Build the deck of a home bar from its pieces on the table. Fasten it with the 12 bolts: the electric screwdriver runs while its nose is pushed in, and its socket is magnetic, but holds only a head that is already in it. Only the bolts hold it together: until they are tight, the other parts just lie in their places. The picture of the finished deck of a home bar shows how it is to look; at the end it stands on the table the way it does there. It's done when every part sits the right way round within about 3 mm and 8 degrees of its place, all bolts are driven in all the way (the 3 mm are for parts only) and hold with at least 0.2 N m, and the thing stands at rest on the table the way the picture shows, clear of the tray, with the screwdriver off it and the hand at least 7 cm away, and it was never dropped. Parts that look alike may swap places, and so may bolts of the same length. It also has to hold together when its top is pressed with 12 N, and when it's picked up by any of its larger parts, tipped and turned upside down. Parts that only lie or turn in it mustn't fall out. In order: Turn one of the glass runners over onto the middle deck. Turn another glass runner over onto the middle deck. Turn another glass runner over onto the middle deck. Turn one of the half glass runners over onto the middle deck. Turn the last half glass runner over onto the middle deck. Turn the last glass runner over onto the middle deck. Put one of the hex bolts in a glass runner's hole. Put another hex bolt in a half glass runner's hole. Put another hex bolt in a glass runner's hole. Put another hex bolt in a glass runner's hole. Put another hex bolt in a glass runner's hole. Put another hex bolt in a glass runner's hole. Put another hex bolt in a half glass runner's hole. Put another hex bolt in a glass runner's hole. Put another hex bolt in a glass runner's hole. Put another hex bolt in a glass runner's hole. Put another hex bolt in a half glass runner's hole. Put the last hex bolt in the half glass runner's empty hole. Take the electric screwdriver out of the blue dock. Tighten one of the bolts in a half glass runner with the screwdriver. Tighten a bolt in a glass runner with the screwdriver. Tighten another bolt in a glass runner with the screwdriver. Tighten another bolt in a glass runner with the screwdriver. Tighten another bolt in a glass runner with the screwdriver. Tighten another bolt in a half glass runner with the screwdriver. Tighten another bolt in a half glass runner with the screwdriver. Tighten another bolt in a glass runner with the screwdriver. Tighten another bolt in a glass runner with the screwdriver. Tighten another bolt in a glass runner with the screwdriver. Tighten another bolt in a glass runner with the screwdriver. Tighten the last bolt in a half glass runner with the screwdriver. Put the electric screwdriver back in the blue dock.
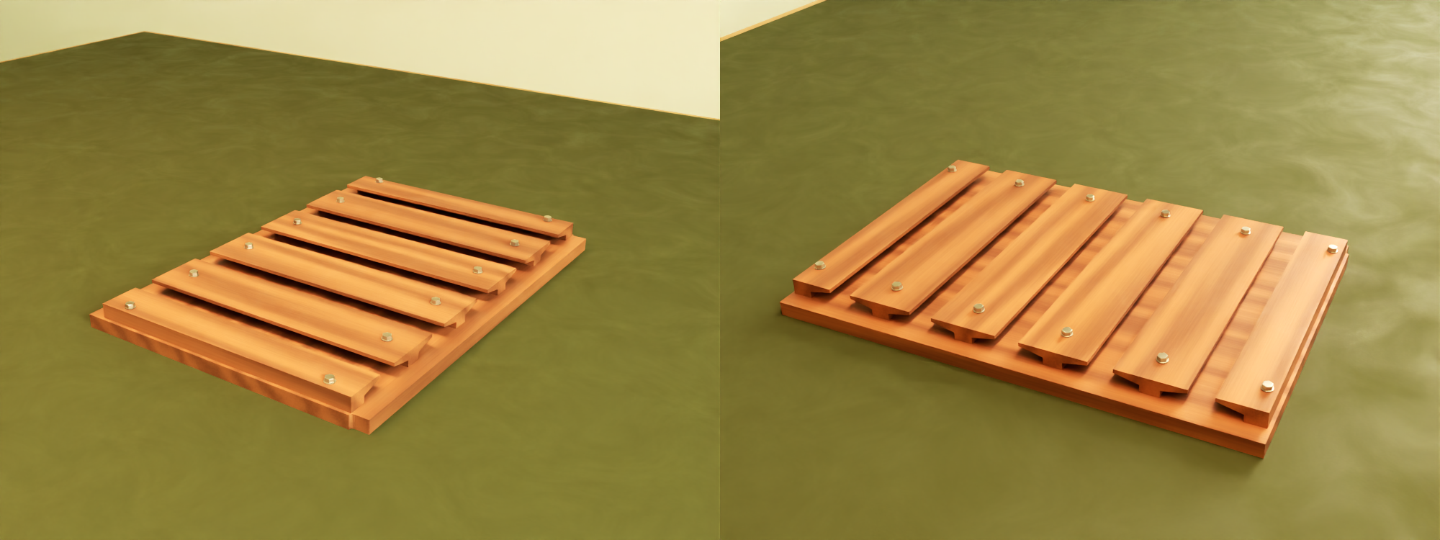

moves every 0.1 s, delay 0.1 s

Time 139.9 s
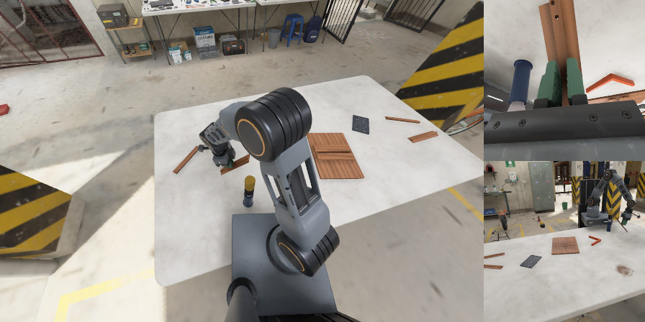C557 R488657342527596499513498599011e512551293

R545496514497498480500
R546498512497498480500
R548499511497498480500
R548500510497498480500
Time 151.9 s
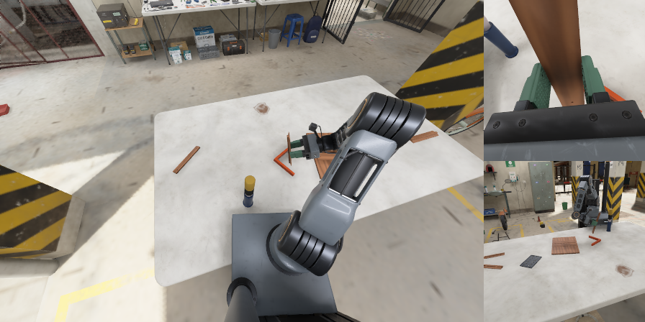C557 R554646354409542504504499600042e571560306

R539500500499499480500
R539502500499499480500
R539503501499500480500
R538505502500500480500
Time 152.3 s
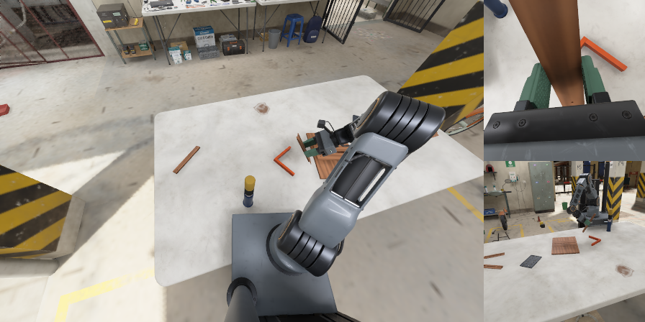C557 R571646354425566503503499600042e571557301

R538507501500499480500
R538509501499499480500
R538510502499499480500
R538512502499499481500
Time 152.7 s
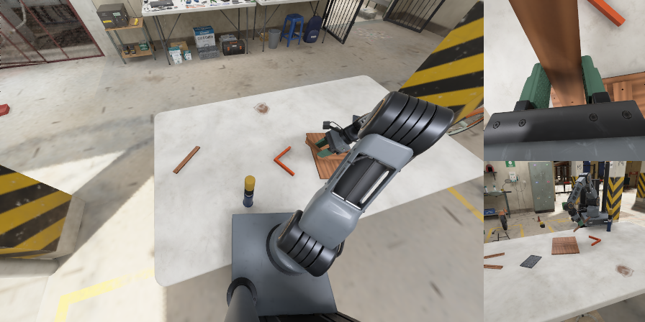C557 R587648354446584502502499600042e572556299

R538513501499499480500
R538515500500499480500
R537517500500499480500
R537521500499499480500
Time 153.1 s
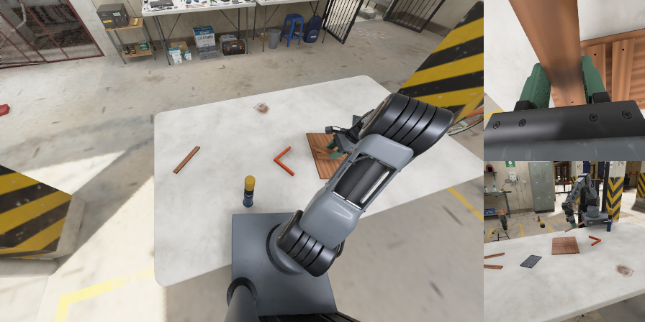C557 R603653355472596501500499600042e574557300

R538526502499499480500
R537531502499500481500
R535537501500500483500
R525537501500499487500
